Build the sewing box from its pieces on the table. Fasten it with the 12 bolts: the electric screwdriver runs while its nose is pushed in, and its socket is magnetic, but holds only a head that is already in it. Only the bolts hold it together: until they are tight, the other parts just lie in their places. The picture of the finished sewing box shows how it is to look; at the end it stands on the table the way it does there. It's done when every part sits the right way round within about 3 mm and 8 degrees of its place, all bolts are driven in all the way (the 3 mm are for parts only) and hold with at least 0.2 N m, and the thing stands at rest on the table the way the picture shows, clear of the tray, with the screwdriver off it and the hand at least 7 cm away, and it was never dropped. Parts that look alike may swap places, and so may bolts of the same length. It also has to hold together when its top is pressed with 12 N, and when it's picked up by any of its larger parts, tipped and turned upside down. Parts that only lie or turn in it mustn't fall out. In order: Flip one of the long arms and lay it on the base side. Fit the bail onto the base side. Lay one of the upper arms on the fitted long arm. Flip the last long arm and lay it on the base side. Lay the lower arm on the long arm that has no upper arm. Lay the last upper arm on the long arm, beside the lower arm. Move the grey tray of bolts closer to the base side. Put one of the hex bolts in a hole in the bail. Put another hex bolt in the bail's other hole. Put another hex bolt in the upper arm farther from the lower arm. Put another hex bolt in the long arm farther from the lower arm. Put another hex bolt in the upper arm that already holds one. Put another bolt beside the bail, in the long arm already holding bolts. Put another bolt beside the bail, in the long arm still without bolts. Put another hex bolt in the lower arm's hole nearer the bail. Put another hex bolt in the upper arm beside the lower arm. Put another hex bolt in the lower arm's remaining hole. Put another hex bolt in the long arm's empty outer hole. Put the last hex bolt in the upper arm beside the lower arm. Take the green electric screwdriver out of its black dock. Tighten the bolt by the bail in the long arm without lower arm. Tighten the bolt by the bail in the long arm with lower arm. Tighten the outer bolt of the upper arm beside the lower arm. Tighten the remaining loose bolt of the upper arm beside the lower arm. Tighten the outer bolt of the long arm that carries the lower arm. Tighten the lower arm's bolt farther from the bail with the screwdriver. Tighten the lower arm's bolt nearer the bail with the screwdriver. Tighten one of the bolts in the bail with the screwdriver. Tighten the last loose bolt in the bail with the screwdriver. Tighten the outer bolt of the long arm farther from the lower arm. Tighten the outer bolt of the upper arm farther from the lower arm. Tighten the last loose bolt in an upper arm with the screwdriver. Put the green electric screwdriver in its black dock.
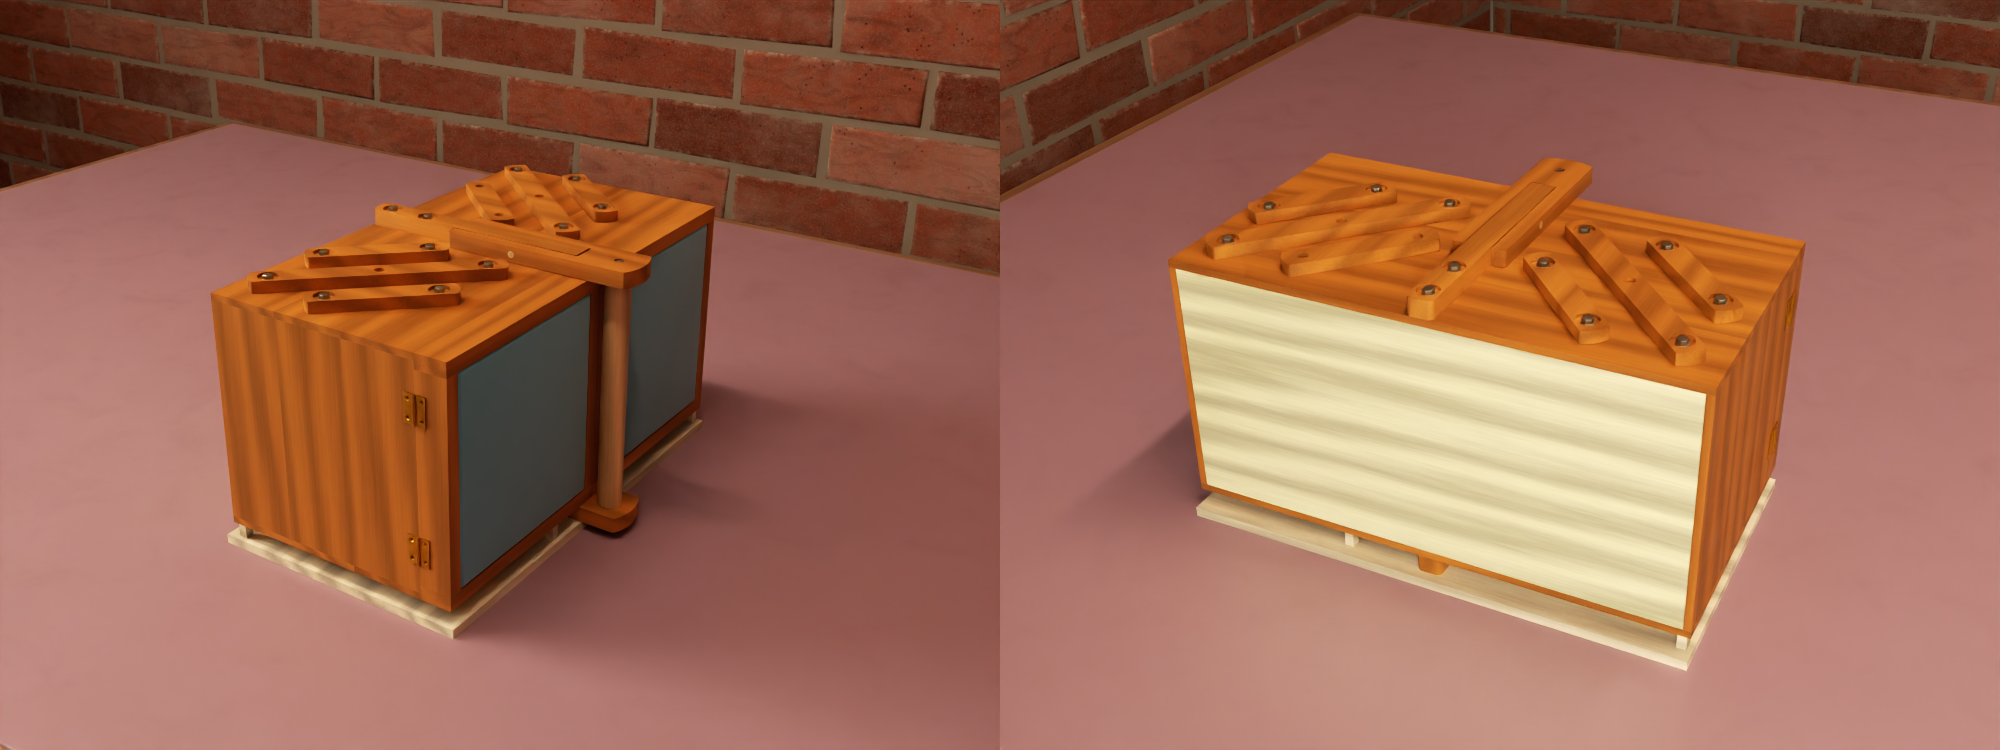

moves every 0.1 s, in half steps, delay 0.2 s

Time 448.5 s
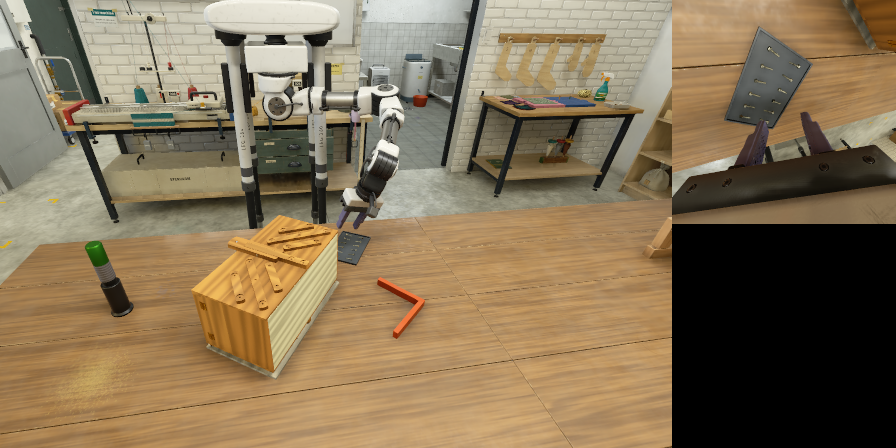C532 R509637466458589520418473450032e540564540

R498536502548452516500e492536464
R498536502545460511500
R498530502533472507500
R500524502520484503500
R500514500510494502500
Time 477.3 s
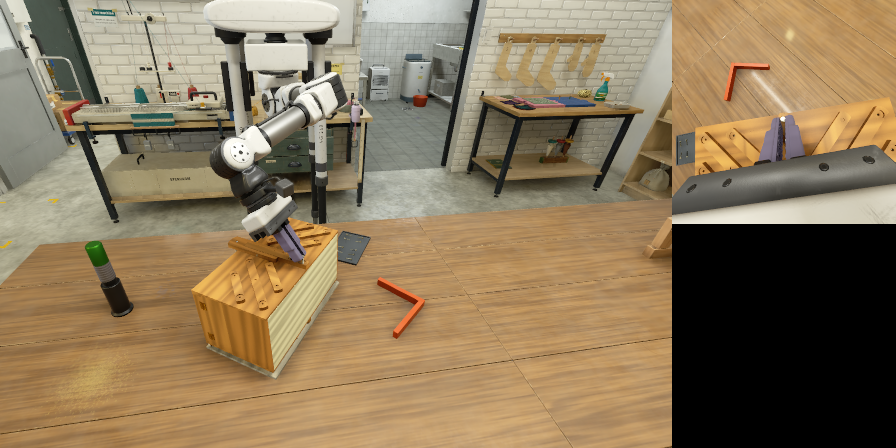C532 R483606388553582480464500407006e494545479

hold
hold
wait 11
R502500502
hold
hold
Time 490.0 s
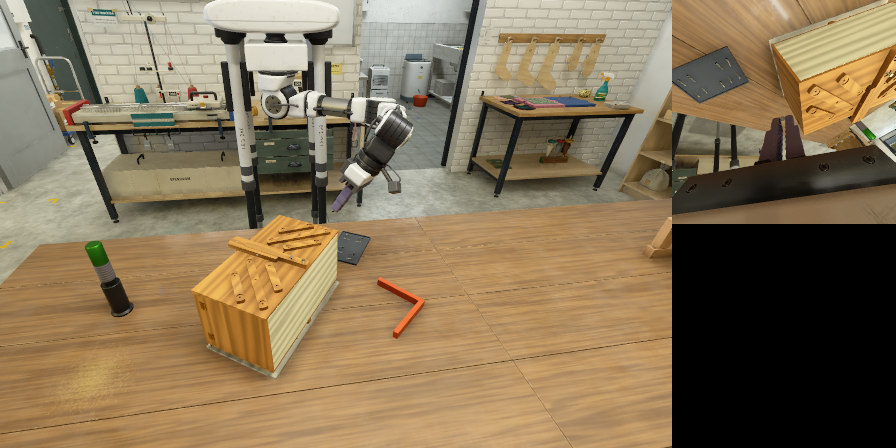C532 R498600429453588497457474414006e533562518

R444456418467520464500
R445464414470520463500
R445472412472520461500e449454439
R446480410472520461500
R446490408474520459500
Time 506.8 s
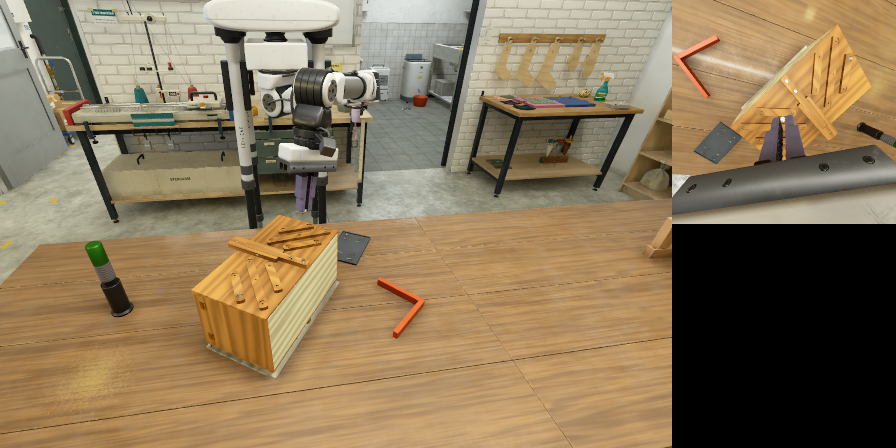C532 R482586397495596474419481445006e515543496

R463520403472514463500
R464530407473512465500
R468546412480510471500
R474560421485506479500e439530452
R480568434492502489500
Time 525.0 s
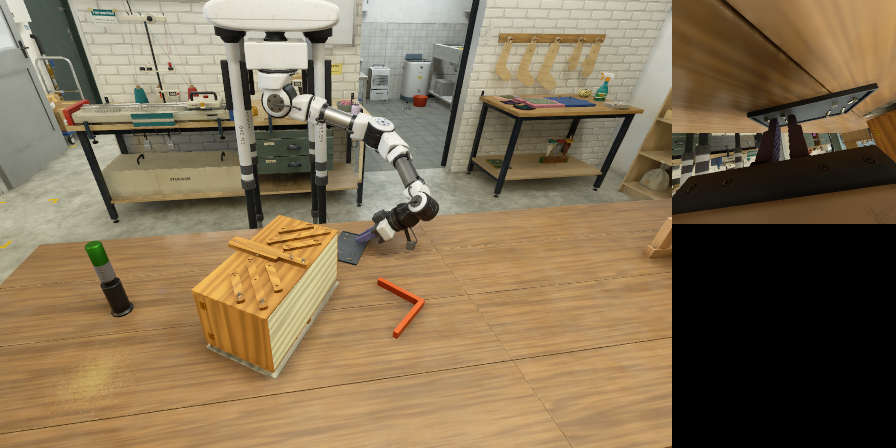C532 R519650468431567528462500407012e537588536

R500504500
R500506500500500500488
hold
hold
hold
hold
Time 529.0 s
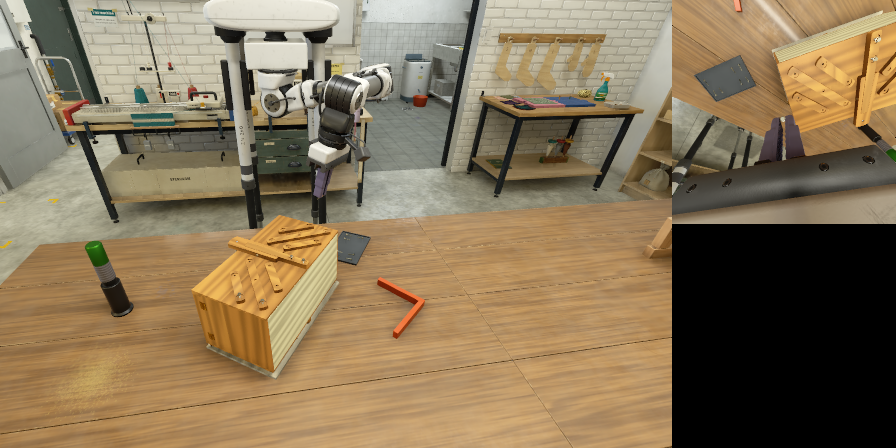C532 R488590427486599499452492413006e525538511

R438486419482506463500e436498423
R436494419482506463500e430504422
R436502419480504462500
R438512421482504463500
R441524426483506465500
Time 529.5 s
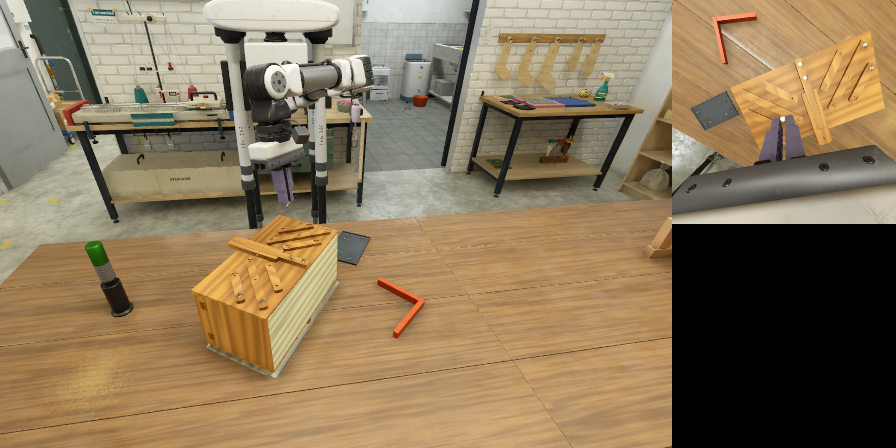C532 R470586406519596481445495417006e506536490

R445538428485504469500
R448550431488502474500e414526445
R453560438493502483500
R464564450495502491500
R477560464
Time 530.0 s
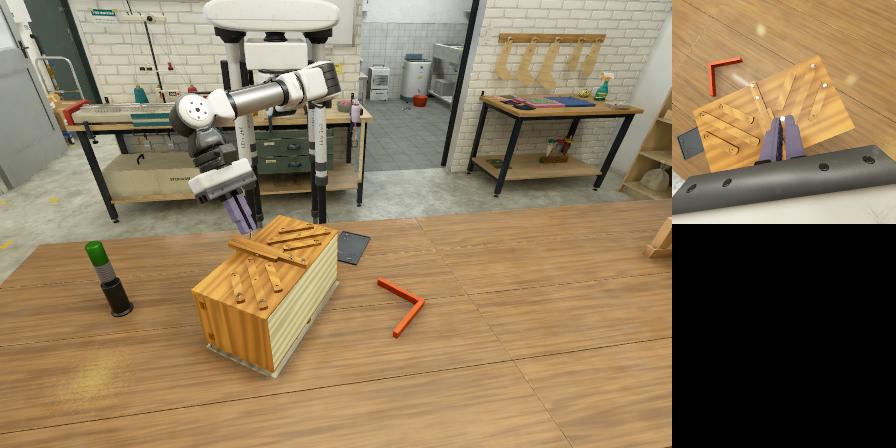C532 R455594386544584468442500419006e483541475

R488544476
R494528487
hold
R500504500
hold
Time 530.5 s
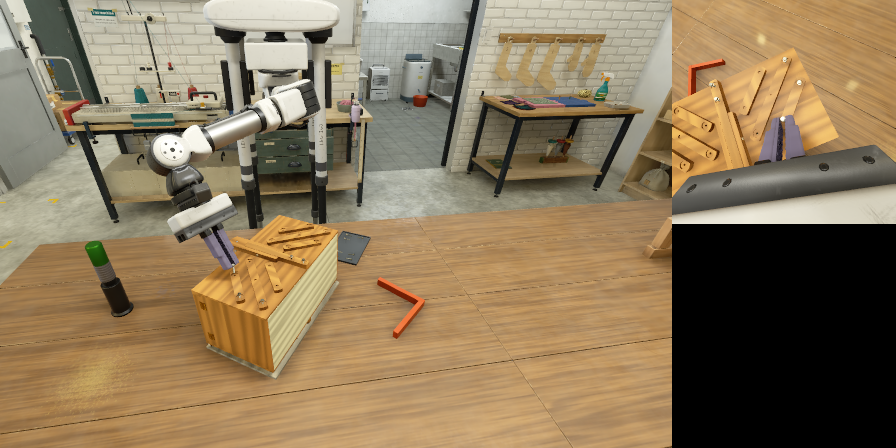C532 R450606378546582467441500419006e476548471

hold
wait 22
R500502500503500496500
R500504502505500495500
R500504502505500495500
R502504502505500495500
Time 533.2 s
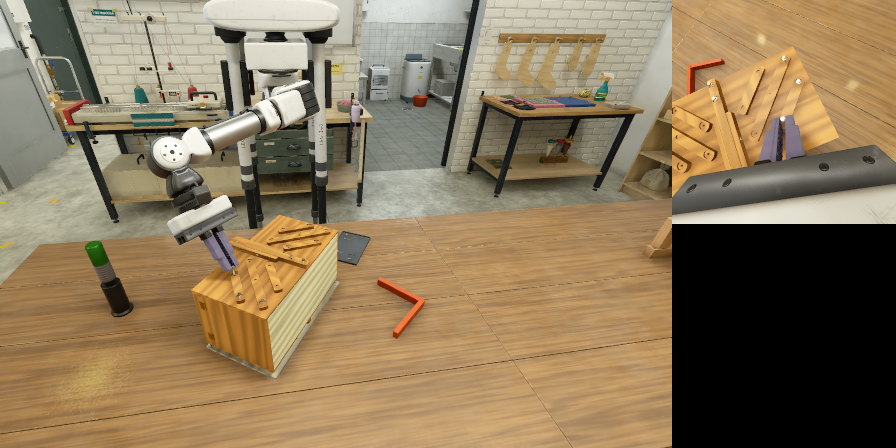C532 R450606379547582468441502419006e475548470

R502506502505500495500
R502506500
R500504500e498496502
R502504500
hold
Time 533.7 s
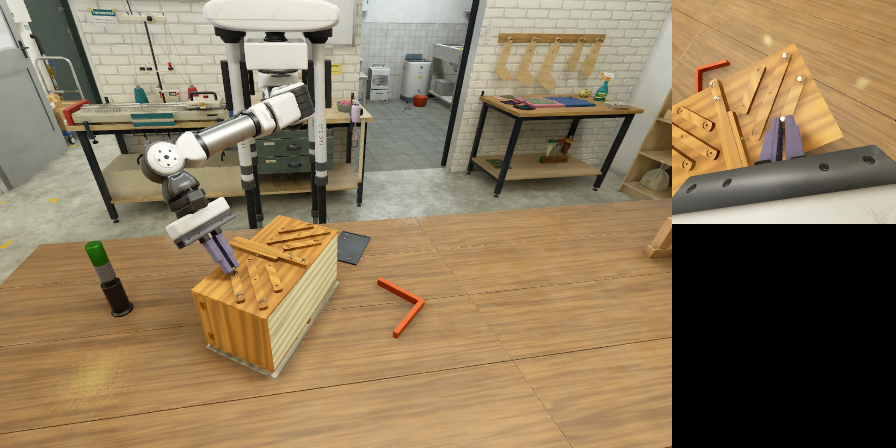C532 R450607379550582471441507419006e473549470

hold
hold
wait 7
R500502500500500500514
R500502500500500500506
R502500500
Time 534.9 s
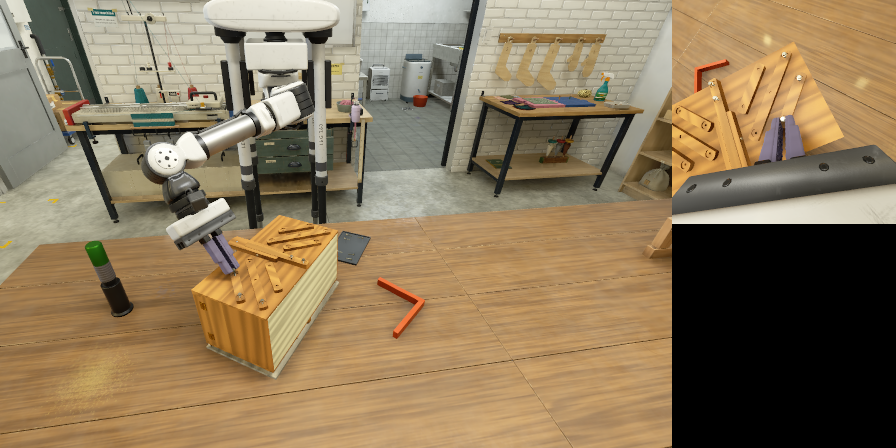C532 R450608379550582471441507419006e473549470

hold
hold
hold
R498500500
R498494500
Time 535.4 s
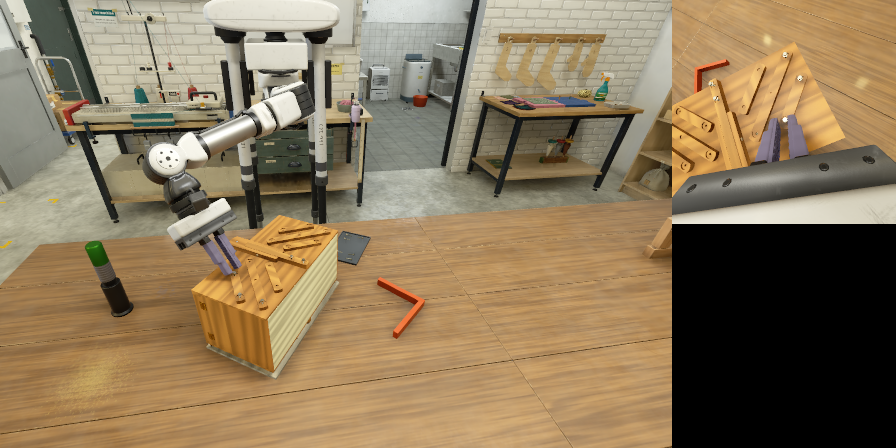C532 R451608379550582471441507419012e473549470

R498484500
R505468507
R514454516
R527440531e539456523
R537434545500500500503
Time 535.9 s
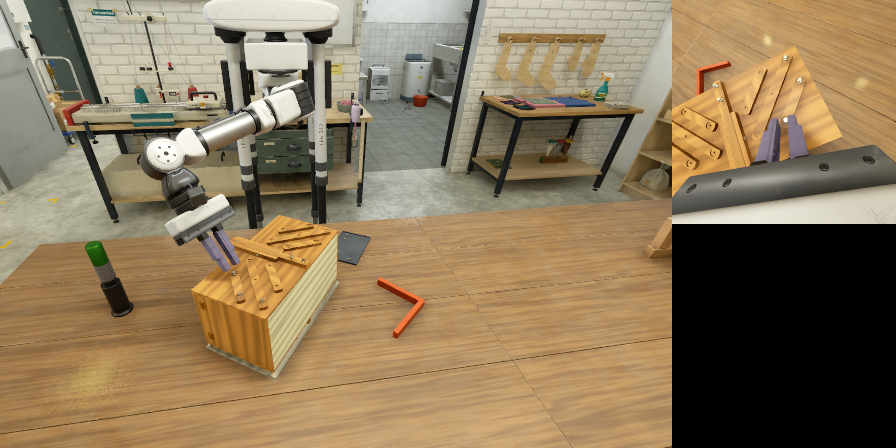C532 R451603380550582470441507419012e475546471

R550438557501498504500
R558450566503498509500e579456553
R563462571505496519500e594482558
R565472573508494528500
R569488574510492536500
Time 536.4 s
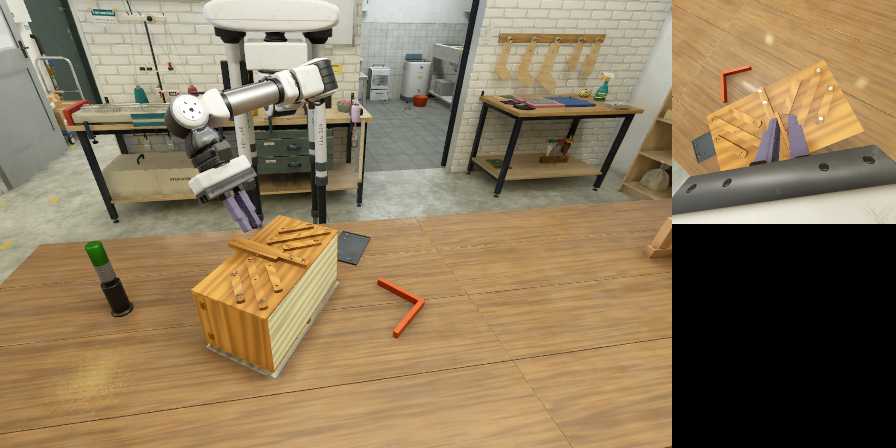C532 R463588394546584471441504419015e495535483

R567500576514490541500
R566512578515490545500
R566522578515490545500
R565534575515488545500e576542581
R561542573517488545500
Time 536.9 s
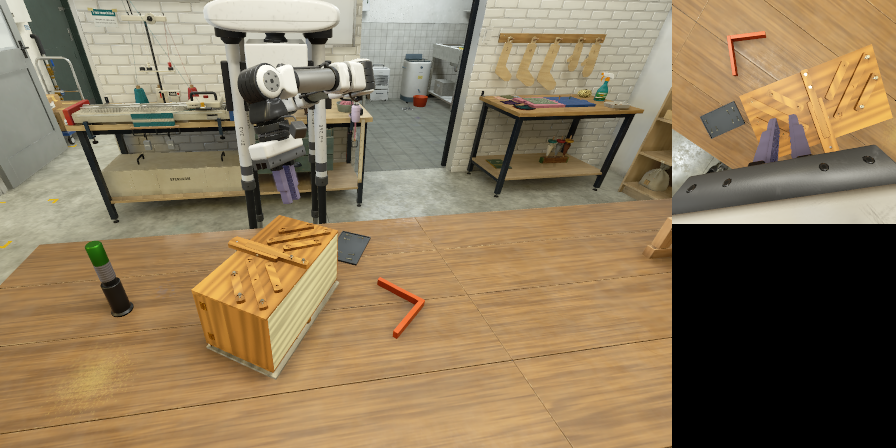C532 R481587414516597483448493415015e521542503

R556550570519490546500
R554556567519490544500e546572564
R551562561520490542500
R547568558520490542500
R542576553522490542500
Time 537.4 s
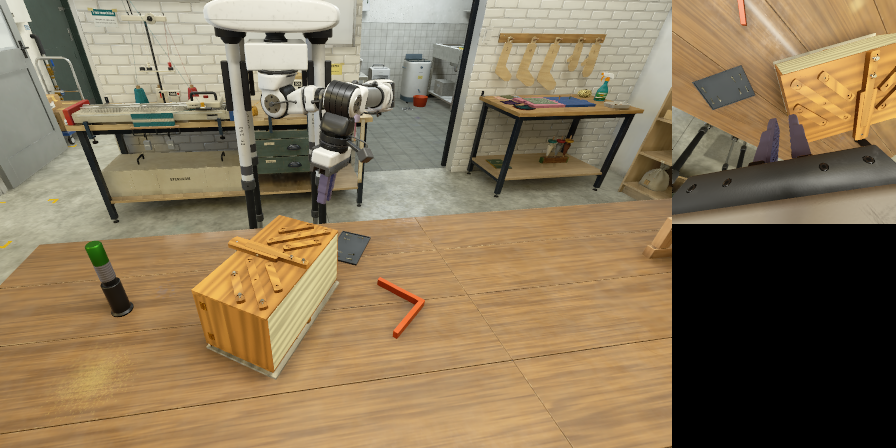C532 R496599433477597498461488409015e535559522

R541580547522490542500e509576532
R538586541522492540500
R537590536522492538500
R532594529521494532500
R526596525516496525500e487558494
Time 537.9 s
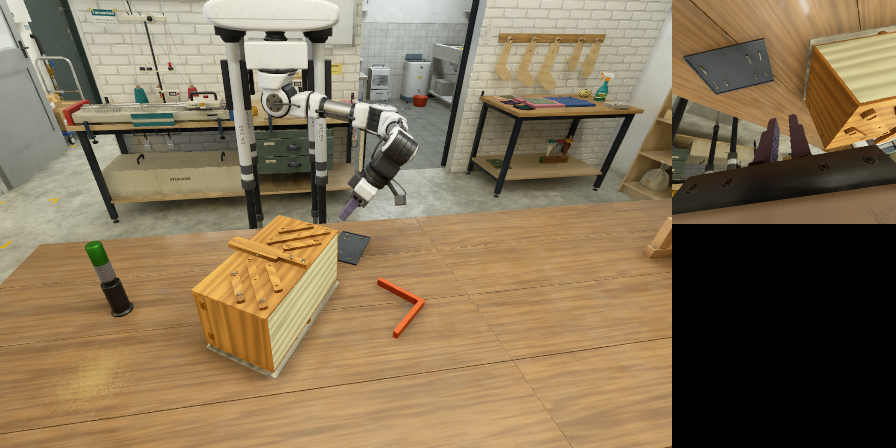C532 R507620446441580511473494404015e536580529

R519592519510498516500
R516582517505498507500
R510562512502500502500
R507542507
R504522503
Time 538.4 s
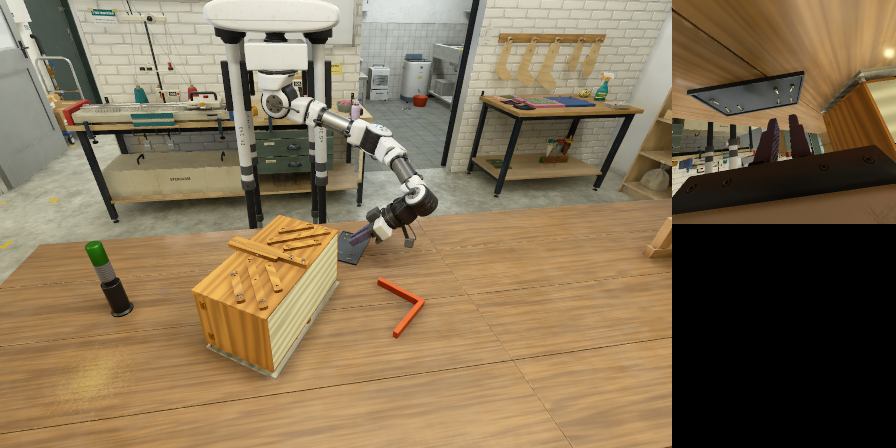C532 R513643452428567517476500403015e533593528

hold
hold
hold
hold
hold
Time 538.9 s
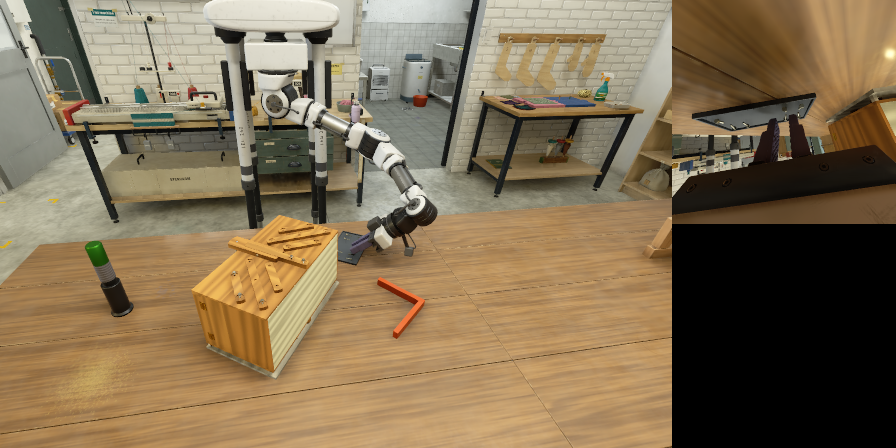C532 R514648452428567517476500403015e533595528

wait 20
R500500500500500500497
R498502498500498500507
R499506496
R499510496
R498514498500498500500
R498514498e500498498
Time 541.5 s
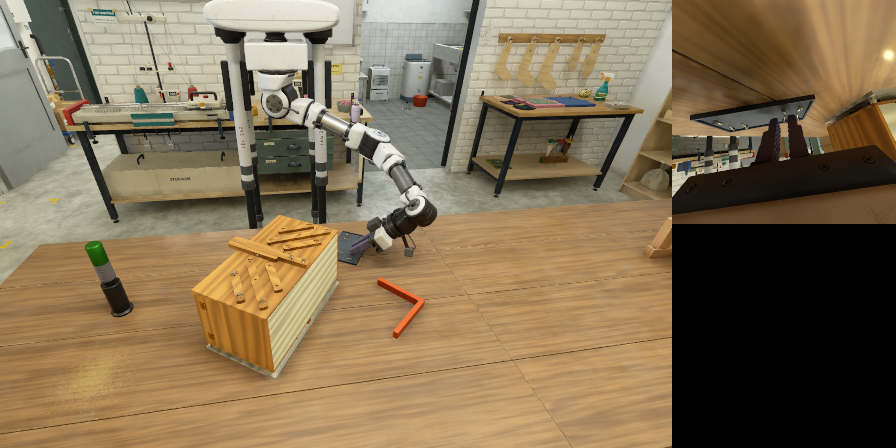C532 R513649452428567517477500403012e532595528

R498510500
R500508500
R498506500
hold
R500504500500500500488
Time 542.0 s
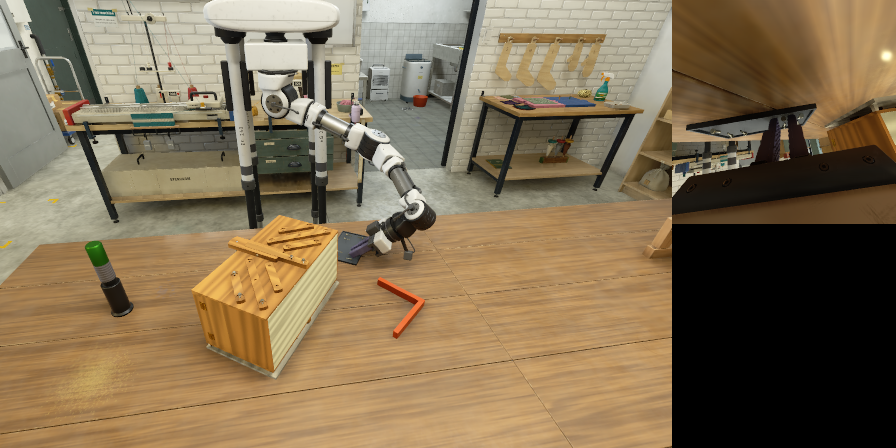C532 R513651451428567516478500402012e532595527

R500504500
hold
hold
hold
hold
hold
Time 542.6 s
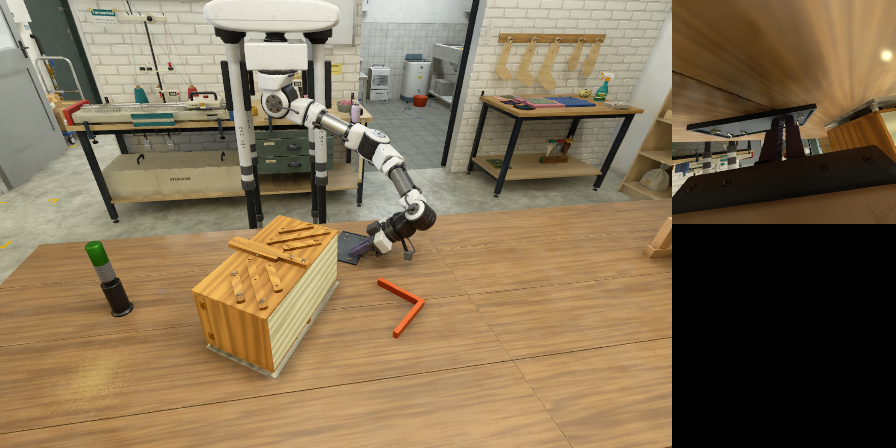C532 R513651451427567516478500402006e532595527

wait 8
R498500500
R500494500
R498478498
R497454495
R491434491
R488416484
R483406477499502496500e510450487
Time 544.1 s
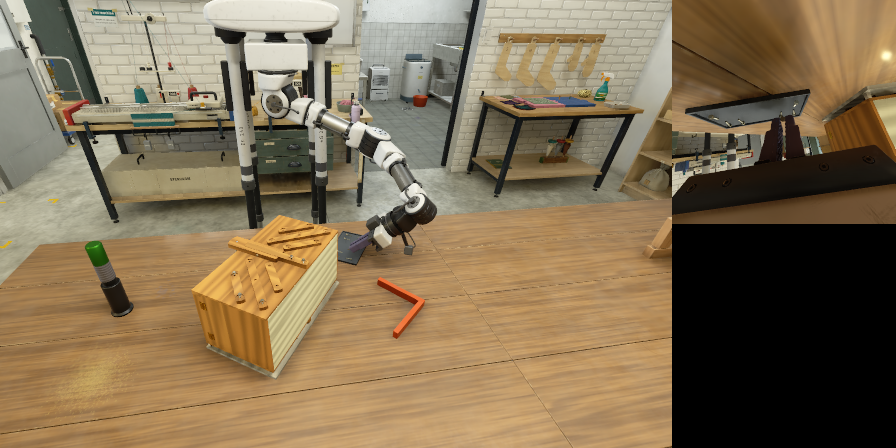C532 R512642450428567516478500402006e533592528

R478406472496502489500
R472408471493500481500
R469408469490500472500
R463410466488502464500e505416485
R456416458485504457500
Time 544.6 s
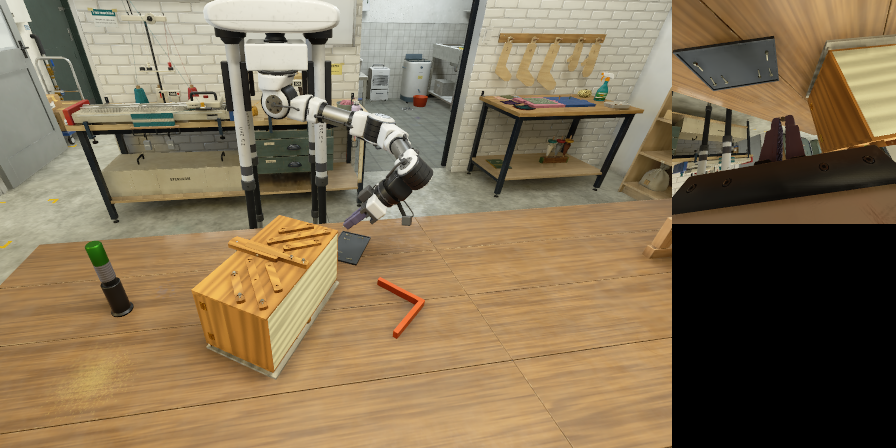C532 R506617443438578513477498403006e536577525

R451420454485504455500
R446422447485502455500
R443432442485502455500
R441440436485504455500e455414438
R442450432485504455500
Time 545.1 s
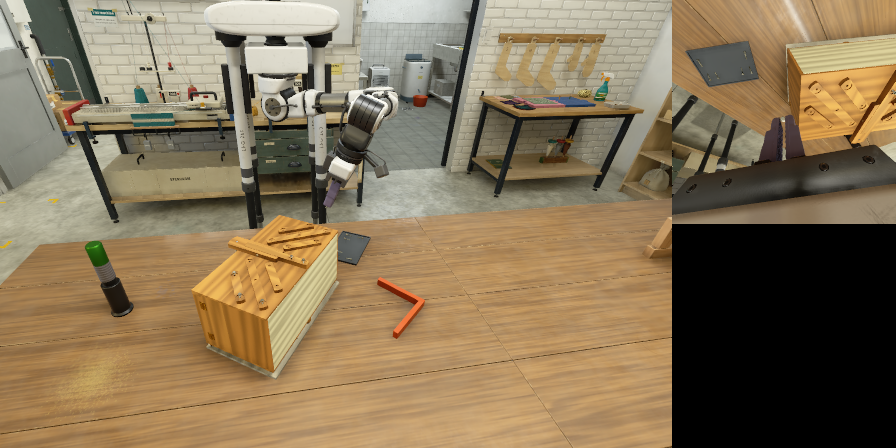C532 R493596430475597503473496404006e530554515

R438460431485504453500
R434474431485504453500
R431482426485504453500e409450424
R431496426485504453500
R435510429487504453500
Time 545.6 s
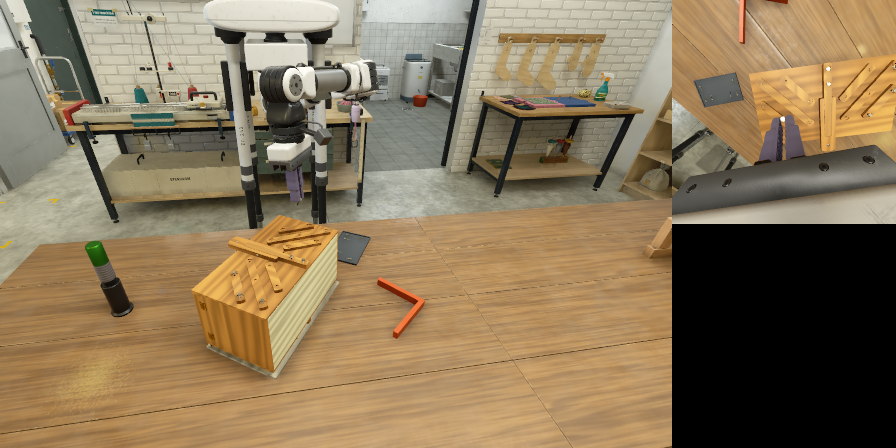C532 R478587413514599492468496405006e516539499

R438528433489502458500
R441548440490502464500e405516436
R449562449492502472500
R462568459496502485500
R477564470499502494500
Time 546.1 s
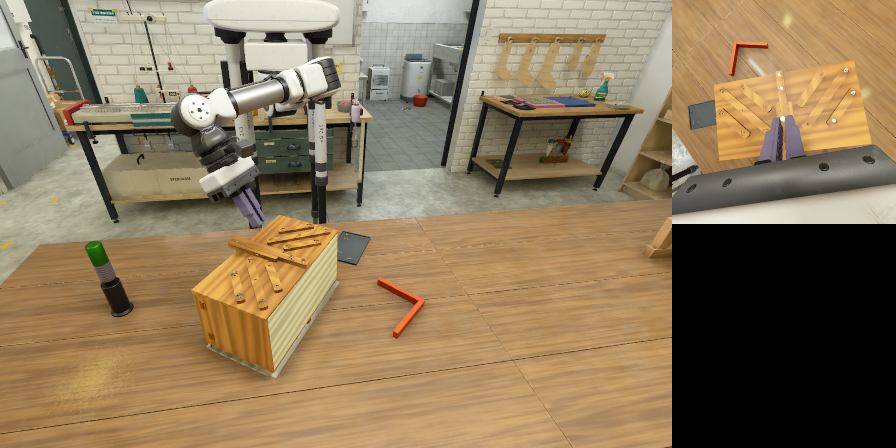C532 R459595395550584481465500406006e485538477

R487548482
R491528492
R496514499
hold
hold
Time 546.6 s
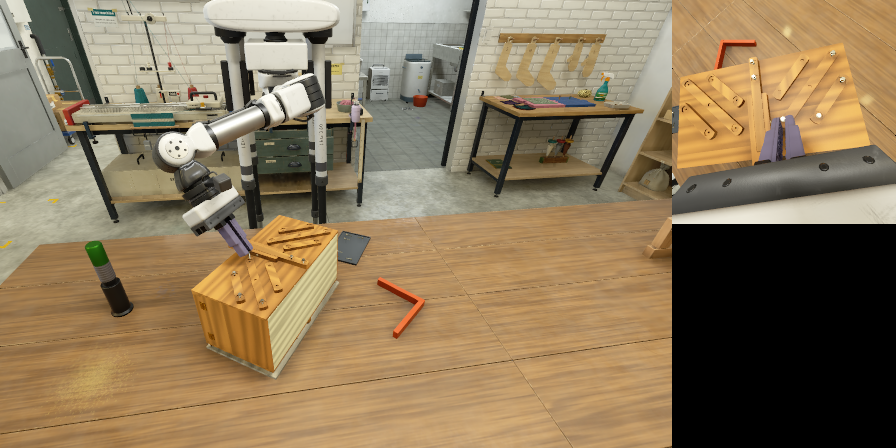C532 R455605390553583480464500407006e479545472

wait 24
R500500498
R500502498
R500506498
R500506498
R500506498
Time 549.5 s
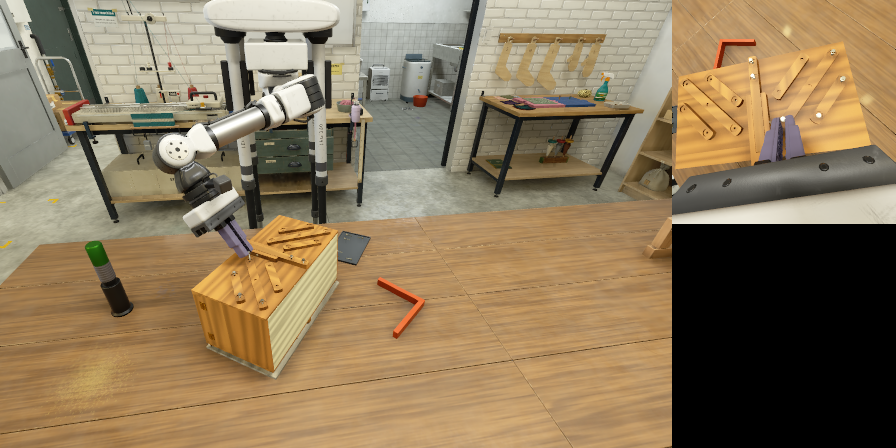C532 R455606390553583480464500407006e479545472

R500506498e494496499
R500506500
hold
R500506500
hold
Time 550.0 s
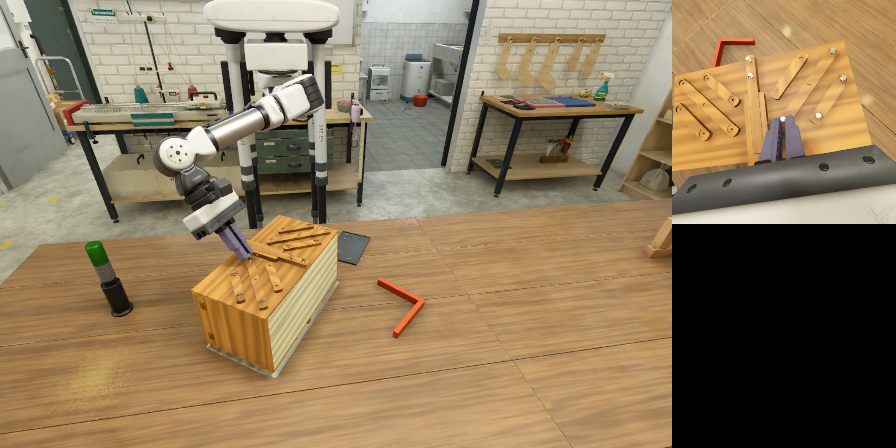C532 R455607389553582480464500407006e479545472

R500506500500500500500
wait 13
R500504500
R500502500
hold
R500502502
R500502500
R500502500
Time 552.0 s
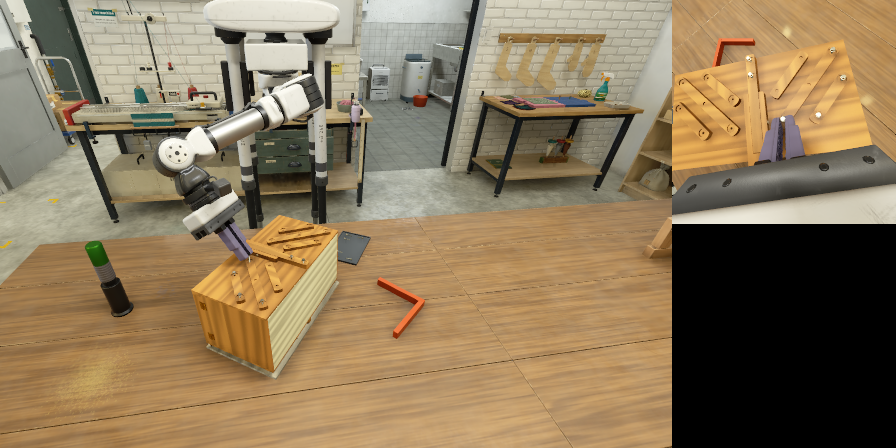C532 R455607390553582480464500407006e479545472

hold
hold
hold
hold
hold
